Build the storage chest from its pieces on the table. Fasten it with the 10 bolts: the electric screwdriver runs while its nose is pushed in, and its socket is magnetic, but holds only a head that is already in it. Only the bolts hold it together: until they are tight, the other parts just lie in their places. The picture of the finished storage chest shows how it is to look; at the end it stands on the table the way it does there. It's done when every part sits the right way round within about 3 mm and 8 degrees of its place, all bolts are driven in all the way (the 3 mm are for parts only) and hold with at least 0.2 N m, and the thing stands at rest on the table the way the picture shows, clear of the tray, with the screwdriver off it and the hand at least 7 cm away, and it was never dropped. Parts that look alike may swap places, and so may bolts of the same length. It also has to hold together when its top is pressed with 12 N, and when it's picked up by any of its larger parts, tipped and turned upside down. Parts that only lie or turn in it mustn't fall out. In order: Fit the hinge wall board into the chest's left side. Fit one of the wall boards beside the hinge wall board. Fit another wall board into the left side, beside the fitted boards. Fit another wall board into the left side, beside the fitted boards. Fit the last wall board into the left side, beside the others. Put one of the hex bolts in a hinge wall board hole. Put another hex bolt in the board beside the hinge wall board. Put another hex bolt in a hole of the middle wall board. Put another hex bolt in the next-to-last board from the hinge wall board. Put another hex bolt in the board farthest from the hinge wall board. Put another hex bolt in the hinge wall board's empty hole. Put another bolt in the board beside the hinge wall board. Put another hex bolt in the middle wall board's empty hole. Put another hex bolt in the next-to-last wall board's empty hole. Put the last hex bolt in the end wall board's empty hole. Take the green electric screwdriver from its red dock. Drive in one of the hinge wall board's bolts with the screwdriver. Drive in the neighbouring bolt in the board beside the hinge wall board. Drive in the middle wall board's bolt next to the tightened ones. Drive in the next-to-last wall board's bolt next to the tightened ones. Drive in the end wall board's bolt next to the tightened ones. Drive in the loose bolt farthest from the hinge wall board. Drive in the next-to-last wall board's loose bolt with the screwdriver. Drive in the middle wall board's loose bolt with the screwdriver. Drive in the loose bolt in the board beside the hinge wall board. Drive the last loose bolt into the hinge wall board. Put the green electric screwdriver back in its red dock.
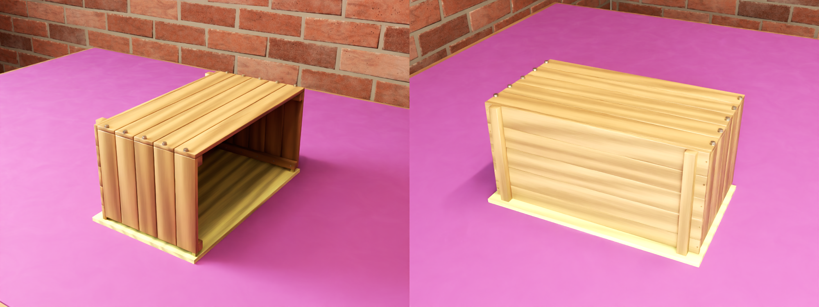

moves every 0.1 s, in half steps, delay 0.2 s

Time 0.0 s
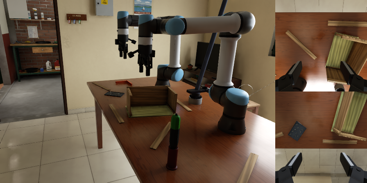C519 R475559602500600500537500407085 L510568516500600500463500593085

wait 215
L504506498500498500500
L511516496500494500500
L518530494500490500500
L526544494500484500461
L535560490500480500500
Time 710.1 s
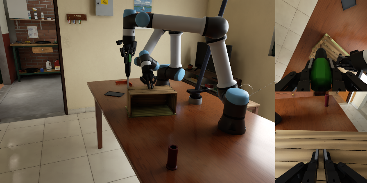C519 R523601565515564425402500480010 L485559566497600503562500578033

hold
R500506500
L498510499
hold
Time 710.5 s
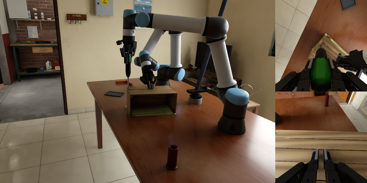C519 R523601565515564425402500480010 L485559565497600502562500578032

hold
L500508500
hold
R500508500
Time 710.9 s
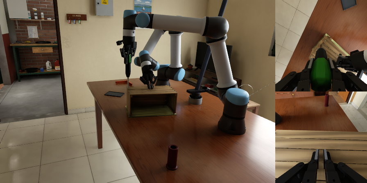C519 R523601565515564425402500480010 L485560565497600502562500578033

L500508500
hold
R500506500 L500508500
hold
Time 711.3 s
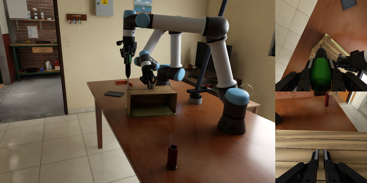C519 R523601565515564425402500480010 L485560566497600502562500578033

L500508500
hold
L500510500
R500508500
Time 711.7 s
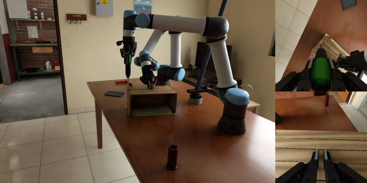C519 R523601565515564425402500480010 L485560566497600502562500578033

hold
hold
hold
R500506500
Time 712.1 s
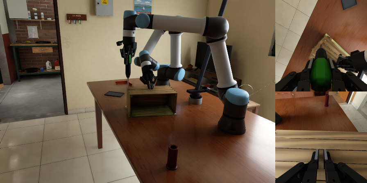C519 R523601565515564425402500480010 L485560566497600502562500578033

hold
hold
L500510500
hold
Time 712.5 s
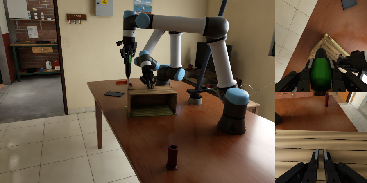C519 R523601565515564425402500480010 L485560566497600502562500578033

R500508500
hold
hold
hold
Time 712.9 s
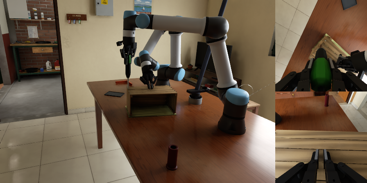C519 R523601565515564425402500480010 L485561566497600502562500578033

R500506500
L500510500
hold
hold
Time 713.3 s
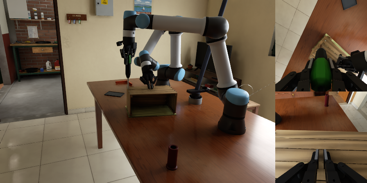C519 R523601565515564425402500480010 L485561566497600502562500578033

hold
R500508500
hold
hold
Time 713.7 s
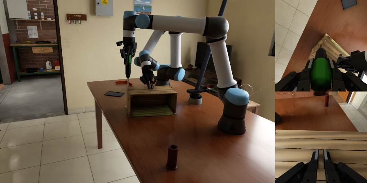C519 R523601565515564425402500480010 L485561566497600502562500578033

R500506500
L500510500
hold
hold
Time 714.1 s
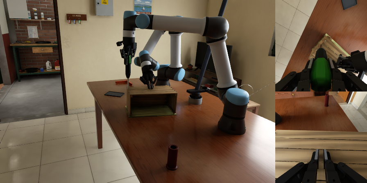C519 R523601565515564425402500480010 L485561566497600502562500578033

hold
R500508500
hold
hold
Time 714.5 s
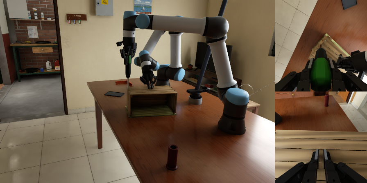C519 R523601565515564425402500480010 L485561566497600502562500578033

hold
R500506500
hold
hold
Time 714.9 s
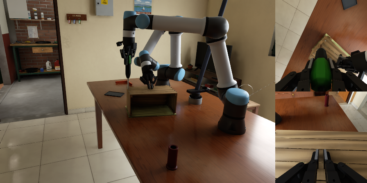C519 R523601565515564425402500480010 L485561566497600502562500578033

hold
hold
R500508500
hold
hold
R500506500
hold
hold
hold
hold
R500508500
hold
hold
R500506500
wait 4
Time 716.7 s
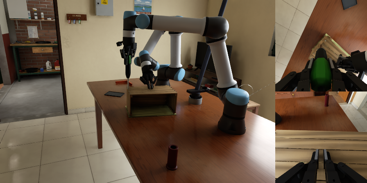C519 R523601565515564425402500480010 L485561566497600502562500578033

R500508500
hold
L500506500
L500502500
R500506500 L500496500
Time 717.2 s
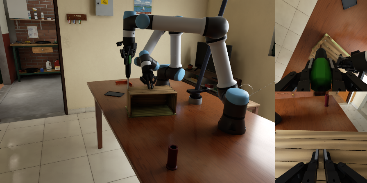C519 R523601565515564425402500480010 L485561566497600502562500578033

L500486500
L499480504
L498476511
L496484523
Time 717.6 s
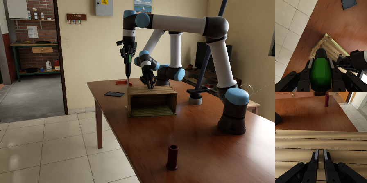C519 R523601565515564425402500480010 L485558566497600502562500578033

L492492530
L492498530
L495498525
L497498516
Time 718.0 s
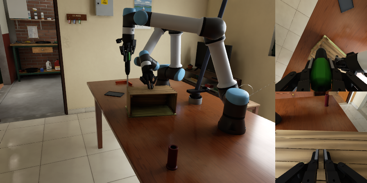C519 R523601565515564425402500480010 L483557572497600502562500578033

L499498507
hold
hold
hold
